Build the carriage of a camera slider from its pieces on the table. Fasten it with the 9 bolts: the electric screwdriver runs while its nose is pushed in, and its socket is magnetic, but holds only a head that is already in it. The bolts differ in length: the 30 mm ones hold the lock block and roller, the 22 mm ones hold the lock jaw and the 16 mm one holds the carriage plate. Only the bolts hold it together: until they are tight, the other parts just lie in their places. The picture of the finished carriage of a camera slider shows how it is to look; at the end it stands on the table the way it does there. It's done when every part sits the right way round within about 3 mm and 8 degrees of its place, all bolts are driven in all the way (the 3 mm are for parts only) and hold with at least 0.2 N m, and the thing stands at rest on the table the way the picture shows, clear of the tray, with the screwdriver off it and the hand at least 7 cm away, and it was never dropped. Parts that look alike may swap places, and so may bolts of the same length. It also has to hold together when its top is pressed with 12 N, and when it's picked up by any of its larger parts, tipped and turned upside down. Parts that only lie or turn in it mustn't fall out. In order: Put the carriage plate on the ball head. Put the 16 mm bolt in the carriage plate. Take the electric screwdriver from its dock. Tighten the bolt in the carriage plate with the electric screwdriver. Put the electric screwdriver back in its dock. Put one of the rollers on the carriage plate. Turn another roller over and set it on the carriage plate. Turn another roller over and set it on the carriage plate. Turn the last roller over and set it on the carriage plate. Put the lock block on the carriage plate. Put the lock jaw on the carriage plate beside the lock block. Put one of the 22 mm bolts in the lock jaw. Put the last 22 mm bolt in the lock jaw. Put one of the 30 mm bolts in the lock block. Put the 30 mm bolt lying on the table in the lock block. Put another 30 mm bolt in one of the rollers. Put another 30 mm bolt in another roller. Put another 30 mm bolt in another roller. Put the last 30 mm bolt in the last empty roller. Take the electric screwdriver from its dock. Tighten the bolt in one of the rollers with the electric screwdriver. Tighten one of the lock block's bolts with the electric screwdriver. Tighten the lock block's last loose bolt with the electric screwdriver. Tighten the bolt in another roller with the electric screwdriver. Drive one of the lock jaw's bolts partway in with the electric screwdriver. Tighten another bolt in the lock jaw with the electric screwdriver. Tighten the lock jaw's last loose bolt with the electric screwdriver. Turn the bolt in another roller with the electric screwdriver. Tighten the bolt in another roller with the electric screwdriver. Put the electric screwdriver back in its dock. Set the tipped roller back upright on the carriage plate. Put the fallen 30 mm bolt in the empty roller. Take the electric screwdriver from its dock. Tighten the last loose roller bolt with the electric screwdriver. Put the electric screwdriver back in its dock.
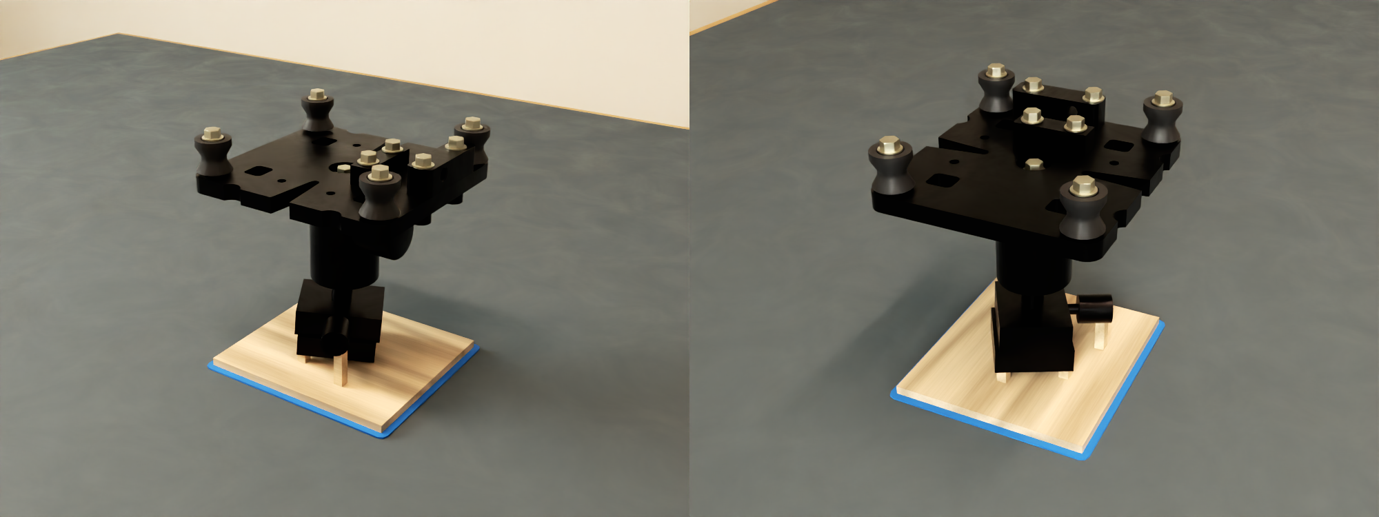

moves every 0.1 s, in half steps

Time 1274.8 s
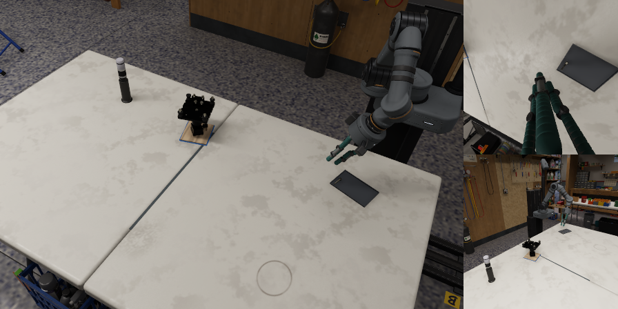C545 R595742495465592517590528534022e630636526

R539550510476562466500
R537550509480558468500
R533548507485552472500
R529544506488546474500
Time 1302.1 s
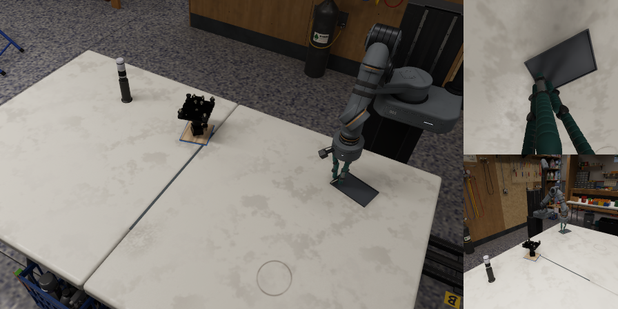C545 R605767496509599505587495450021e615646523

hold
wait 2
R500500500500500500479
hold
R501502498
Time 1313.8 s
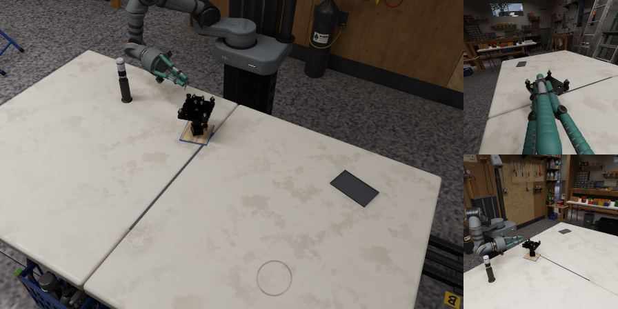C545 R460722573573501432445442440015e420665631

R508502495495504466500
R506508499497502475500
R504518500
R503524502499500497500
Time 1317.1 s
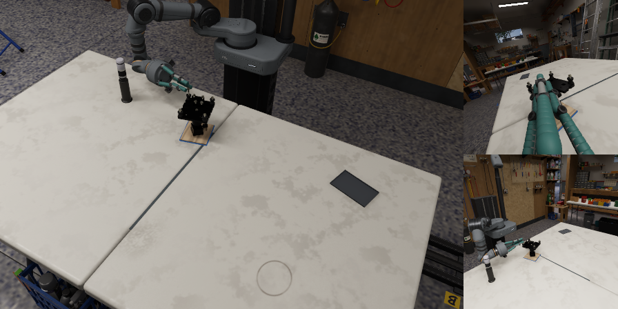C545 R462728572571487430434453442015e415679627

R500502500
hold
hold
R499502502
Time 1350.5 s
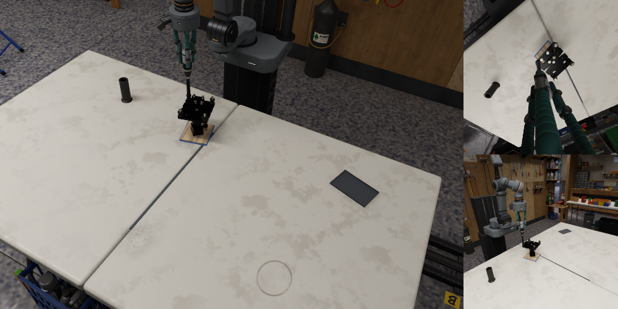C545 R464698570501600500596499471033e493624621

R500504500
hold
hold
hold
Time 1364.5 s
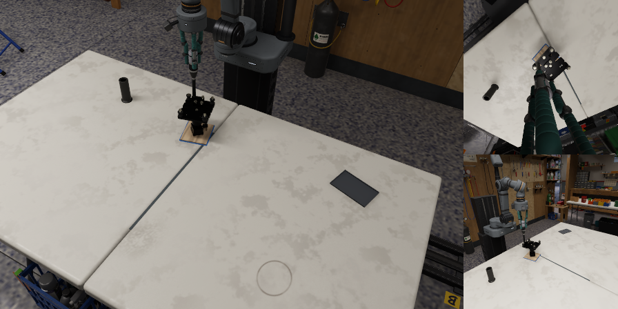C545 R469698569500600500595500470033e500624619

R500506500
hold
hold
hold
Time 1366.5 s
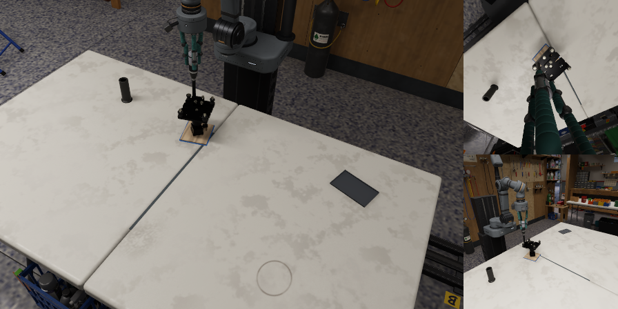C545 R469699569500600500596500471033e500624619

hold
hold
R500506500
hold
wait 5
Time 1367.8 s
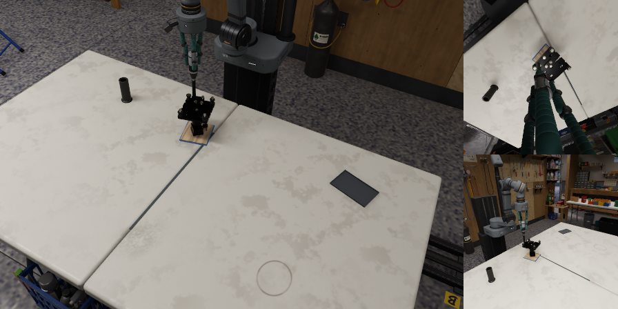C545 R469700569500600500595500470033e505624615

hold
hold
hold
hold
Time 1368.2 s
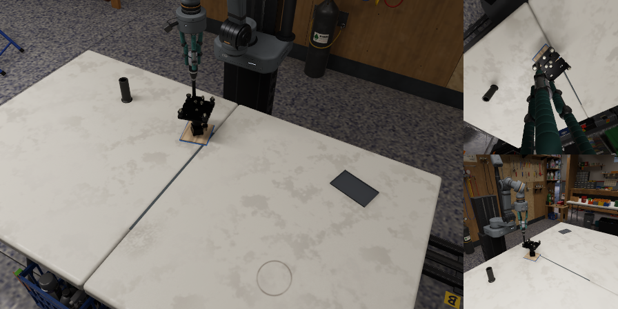C545 R469700569500600500595500470033e505624615

hold
hold
hold
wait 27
R500502500
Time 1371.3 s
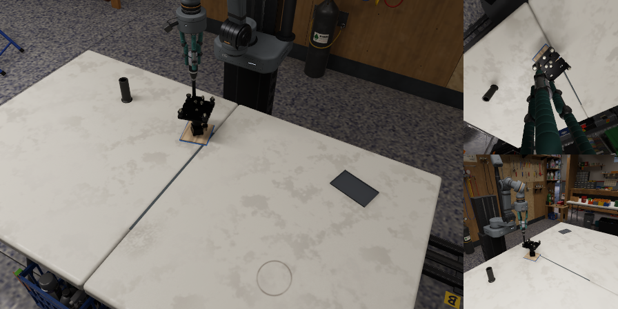C545 R469700569500600500595500470033e505624615

R500492500
R500480500
R501470498
R508466498
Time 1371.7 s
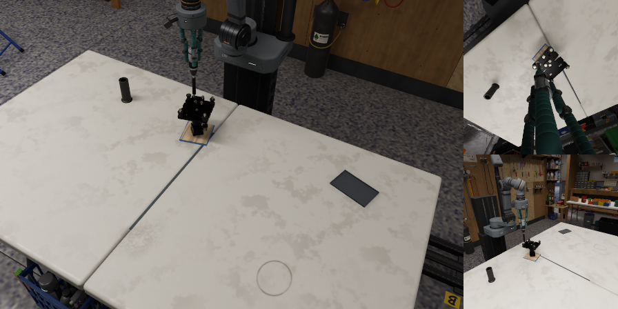C545 R469696569500600500595500470033e505624615

R530480493
R545494488
R541504491
R525508494
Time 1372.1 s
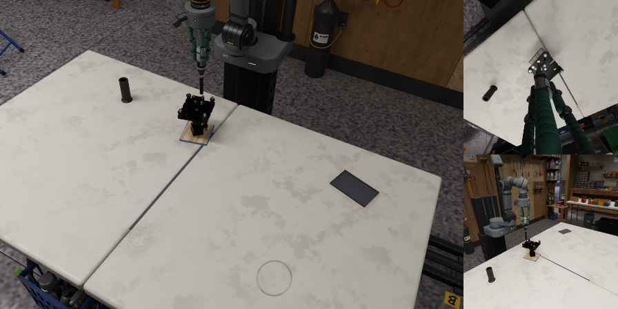C545 R477694567500600500595500470033e508624616

R508508498
R500506500
hold
R501502503
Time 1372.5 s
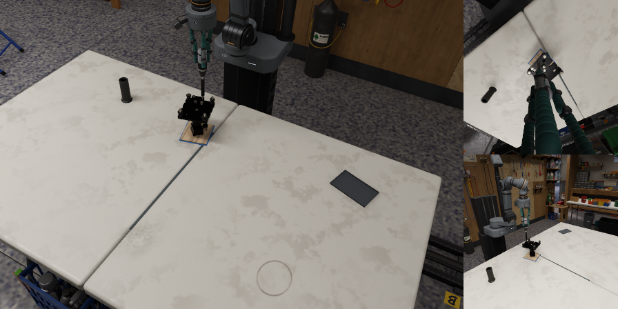C545 R478695567501600500595500470033e509624616

R499502502
R500502500
R500504500
R502506501
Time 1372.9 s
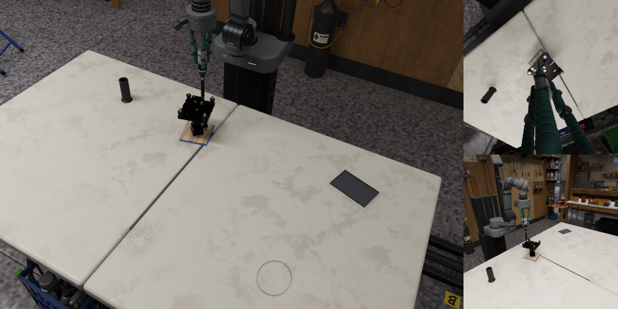C545 R478696567500600500595500470033e509624616

R502506501
R502508501
hold
hold
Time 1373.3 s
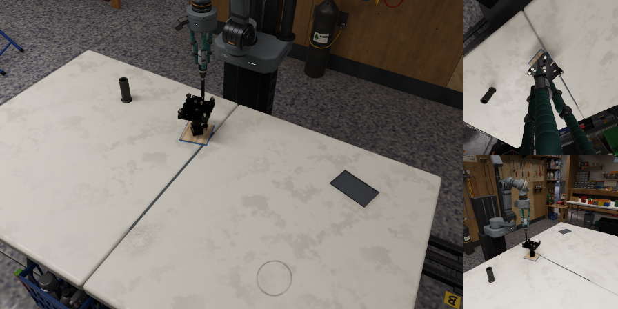C545 R478697567500600500595500470033e509624617

hold
R500502500
hold
hold
hold
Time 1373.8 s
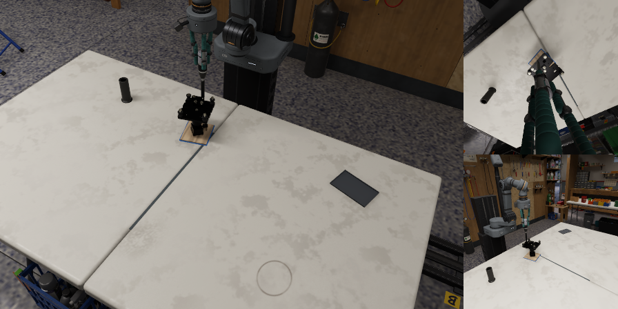C545 R478697567500600500595500470033e510624617

R500502500
R500504500
hold
R501506498
hold
R502504501
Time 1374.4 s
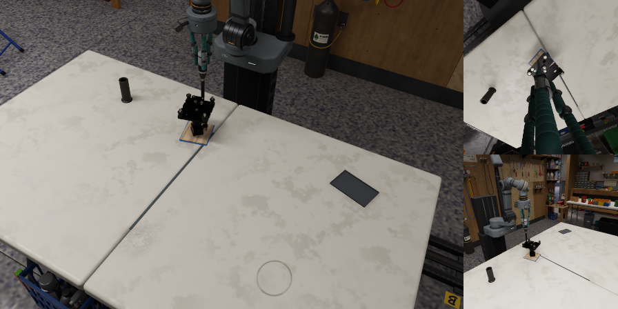C545 R478698567500600500595500470033e509624616

R499504502
R499506502
hold
R498506499
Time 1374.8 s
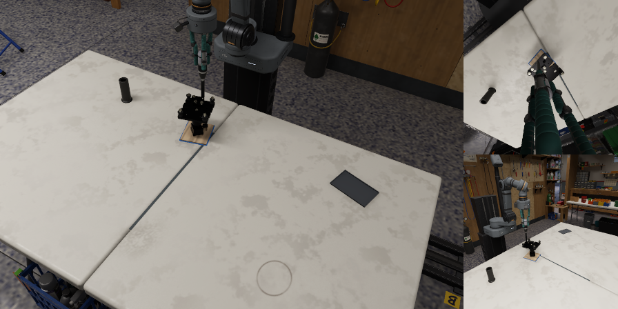C545 R478698567500600500595500470033e510624617

hold
R499506497
R501504498
hold
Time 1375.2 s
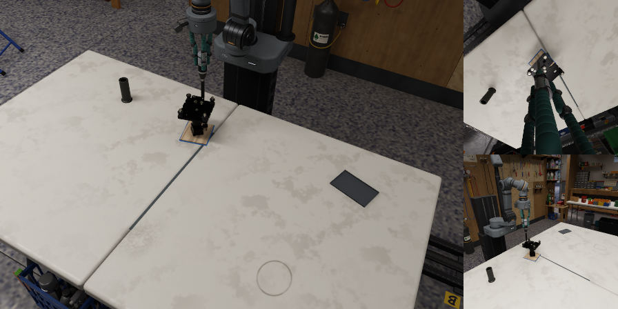C545 R478698567500600500595500470033e509624616

R500506500
hold
hold
R500506500
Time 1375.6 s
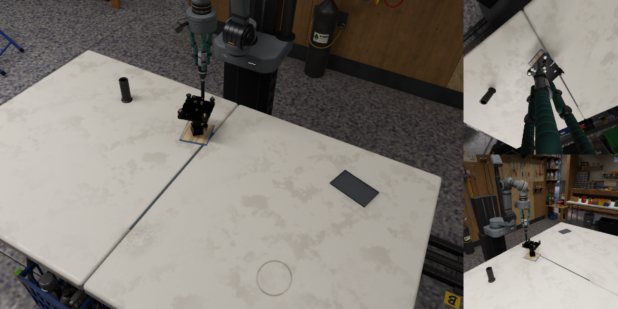C545 R478698567500600500595500470033e509624616

hold
hold
hold
hold
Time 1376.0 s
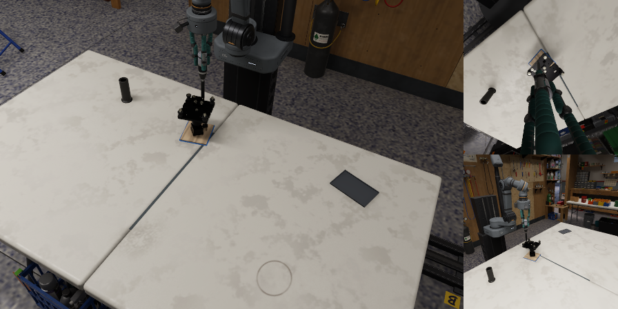C545 R478698567500600500595500470033e509624616

R500506500
hold
hold
hold
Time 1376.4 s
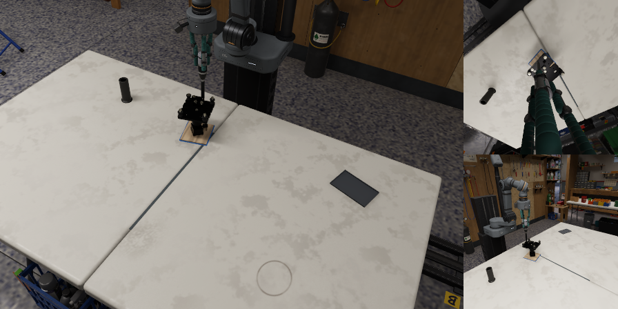C545 R478699567500600500595500470033e509624616

R500506500
hold
hold
R500506500
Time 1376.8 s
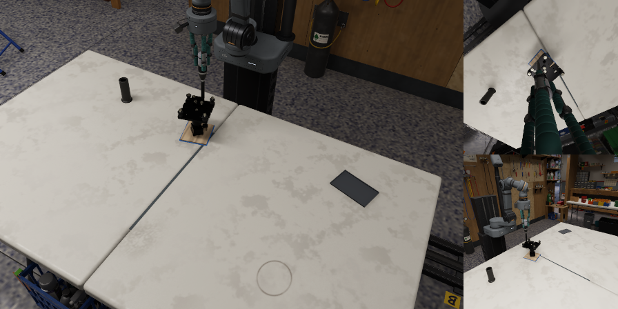C545 R478699567500600500595500470033e509624616

hold
hold
hold
R500506500
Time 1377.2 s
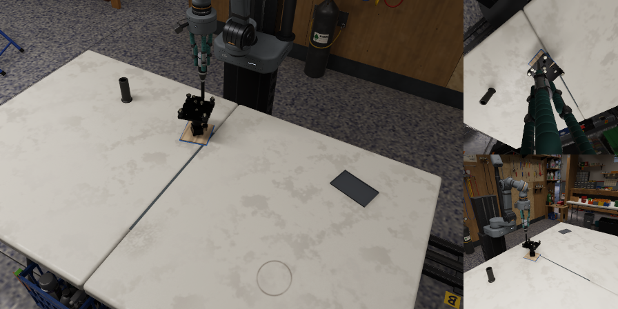C545 R478699567500600500595500470033e510624616

hold
hold
hold
R500506500
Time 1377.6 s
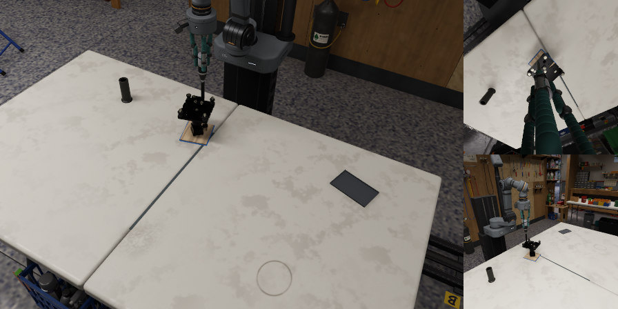C545 R478699567500600500595500470033e510624616

hold
hold
hold
R501506498
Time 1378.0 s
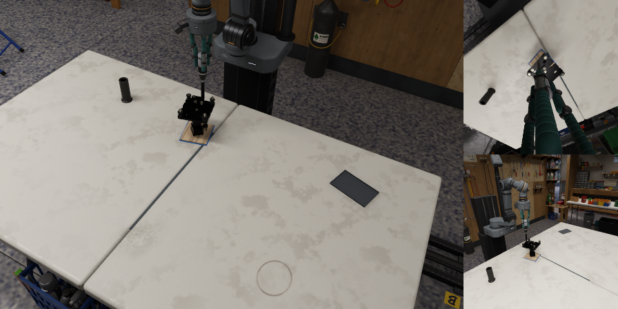C545 R478699567500600500596500471033e509624616

hold
hold
hold
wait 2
Re518500486
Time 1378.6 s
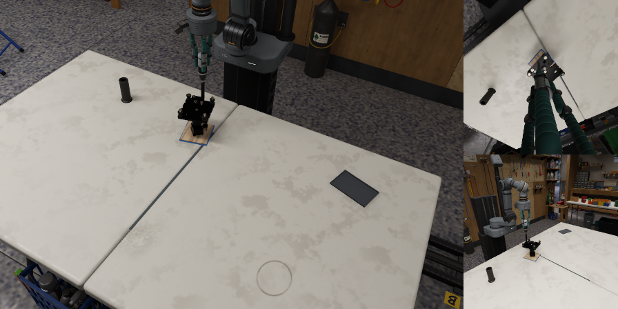C545 R478700567500600500595500470033e510624616

hold
hold
hold
hold
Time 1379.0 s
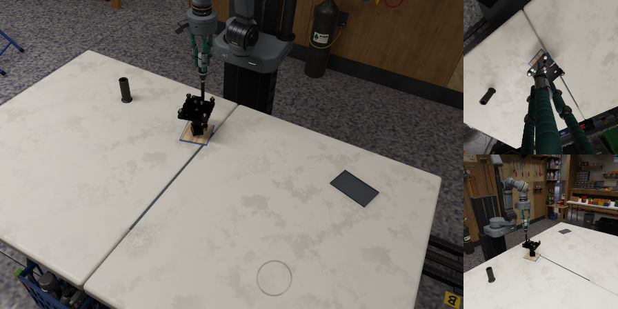C545 R478700567500600500595500470033e512624615

hold
hold
hold
hold
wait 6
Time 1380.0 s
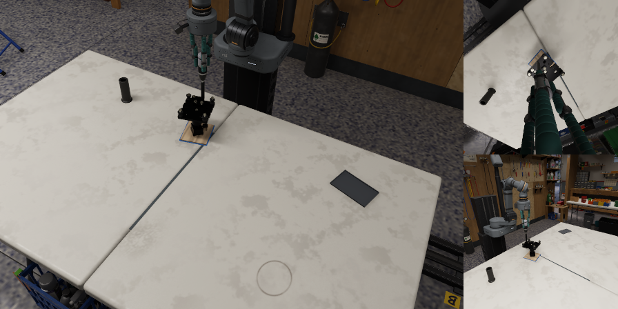C545 R478700567500600500595500470033e512624615

hold
hold
hold
hold
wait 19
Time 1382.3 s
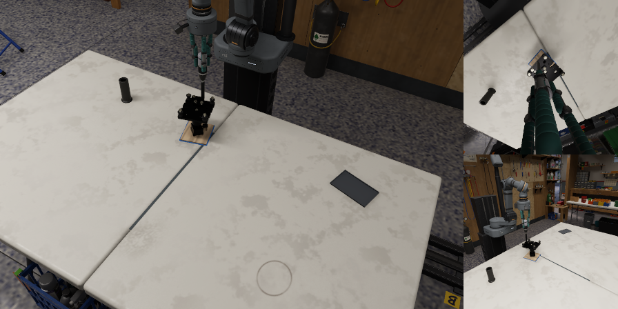C545 R478700567500600500595500470033e512624615

R500500500
R502490501
R502482501
R502474501
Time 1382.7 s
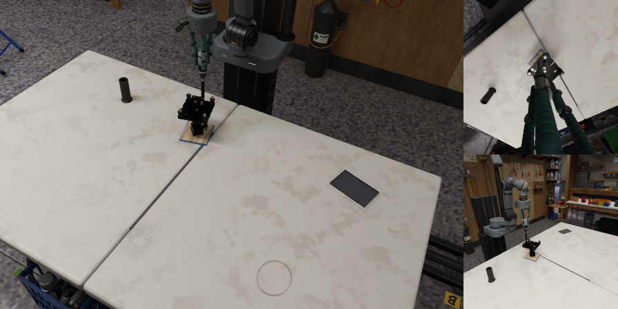C545 R478697567500600500595500470033e512624615

R506470499
R512470496
R526476493
R541486491
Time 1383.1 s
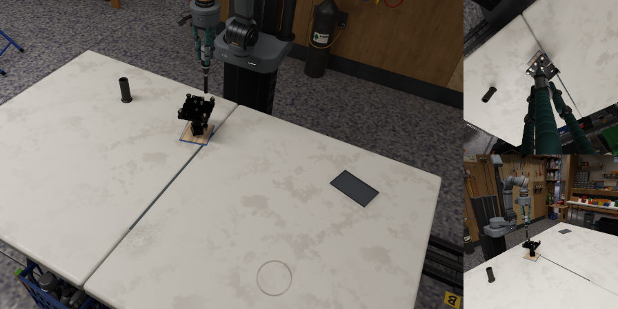C545 R482692566500600500595500470033e513624615

R541498491
R529508492
R512510496
R503508499
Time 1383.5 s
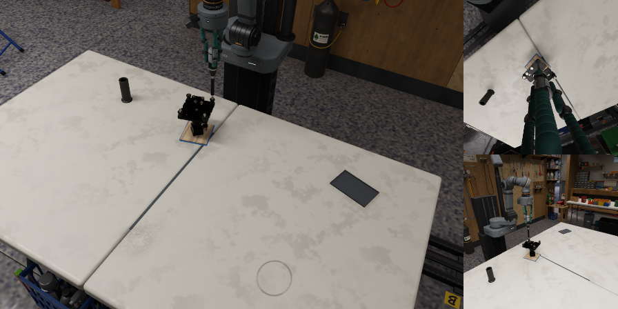C545 R487693565500600500595500470033e516624616

R501504498
R501502498
R500502500
R500502500
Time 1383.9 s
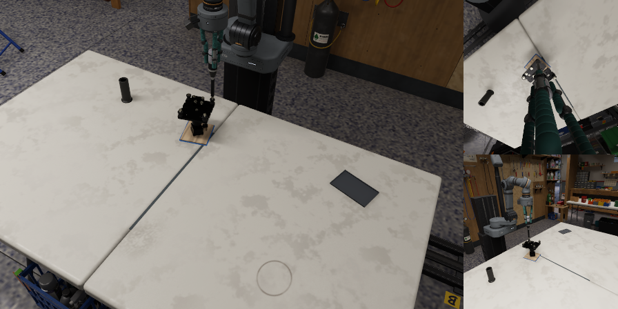C545 R487694565500600500595500470033e516624615

R500504500
R500508500
R500508500
R502506501
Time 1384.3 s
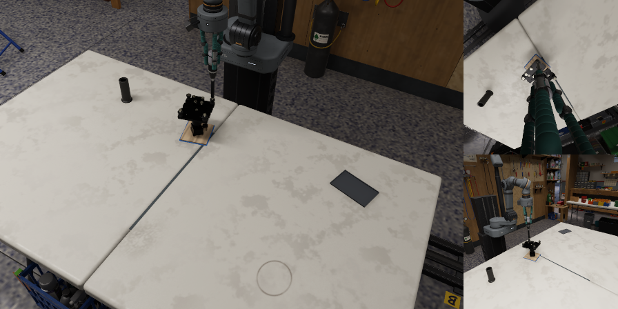C545 R487695565501600500595499470033e516624615

R502508501
hold
hold
hold
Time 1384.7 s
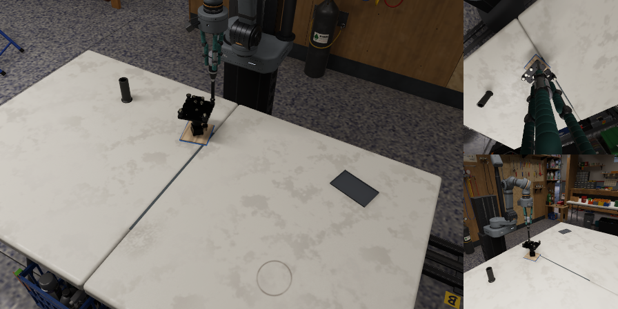C545 R487696565500600500595500470033e516624616

hold
hold
hold
R500500500
R500502500
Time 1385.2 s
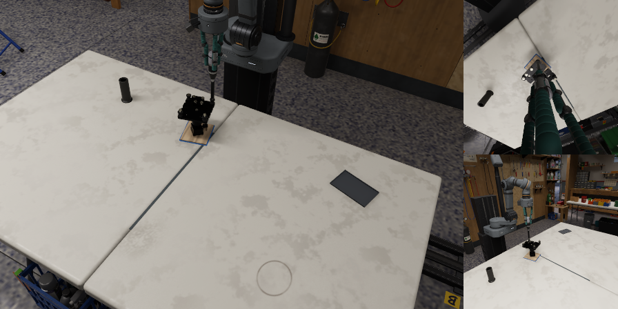C545 R487696565500600500595500470033e516624615

R500504500
hold
R500506500
hold
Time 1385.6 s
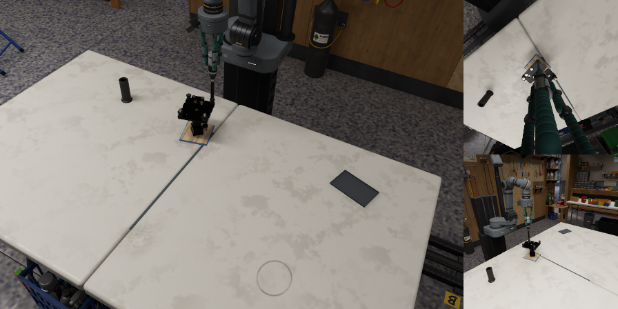C545 R487696565500600500595500470033e516624615

R502504501
hold
R499506502
R498506499
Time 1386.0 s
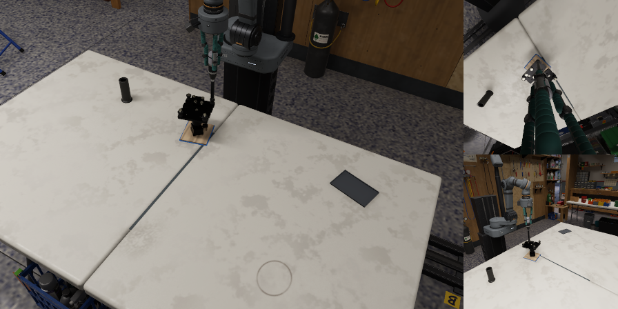C545 R487697565500600500595500470033e516624616

hold
hold
R501506498
hold
